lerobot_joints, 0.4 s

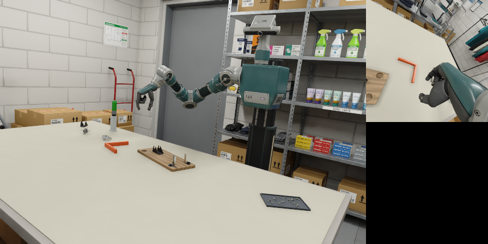R joints -18 57 40 120 46 -90 34, 399 -488 209, 1 0 -100, 84 -55 1, 24, tips 15 19 124, 15 74 126, 6 44 74, -10 40 66, -21 39 59. Torso joints 680. Base. Camera 1480 583 420, -79 -59 -18, -61 79 9
{"j1.pos": -17.9, "j2.pos": 56.9, "j3.pos": 40.5, "j4.pos": 119.9, "j5.pos": 46.0, "j6.pos": -89.6, "j7.pos": 34.2, "grip.pos": 26, "thumb_x.pos": 14.8, "thumb_y.pos": 19.4, "thumb_z.pos": 124.3, "index_x.pos": 15.1, "index_y.pos": 74.4, "index_z.pos": 125.5, "middle_x.pos": 6.3, "middle_y.pos": 43.5, "middle_z.pos": 74.4, "ring_x.pos": -9.7, "ring_y.pos": 39.9, "ring_z.pos": 65.7, "little_x.pos": -21.2, "little_y.pos": 39.2, "little_z.pos": 59.4, "t1.pos": 680.0, "forward.pos": 0.0, "left.pos": 0.0, "turn_left.pos": 0.0}

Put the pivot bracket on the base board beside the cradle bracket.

{"j1.pos": -15.5, "j2.pos": 59.7, "j3.pos": 42.4, "j4.pos": 113.3, "j5.pos": 39.9, "j6.pos": -96.6, "j7.pos": 43.5, "grip.pos": 28, "thumb_x.pos": 14.8, "thumb_y.pos": 17.4, "thumb_z.pos": 124.3, "index_x.pos": 15.1, "index_y.pos": 75.8, "index_z.pos": 125.5, "middle_x.pos": 6.3, "middle_y.pos": 43.5, "middle_z.pos": 74.5, "ring_x.pos": -9.8, "ring_y.pos": 39.9, "ring_z.pos": 65.8, "little_x.pos": -21.1, "little_y.pos": 39.1, "little_z.pos": 58.9, "t1.pos": 680.0, "forward.pos": 0.0, "left.pos": -0.2, "turn_left.pos": 0.0}
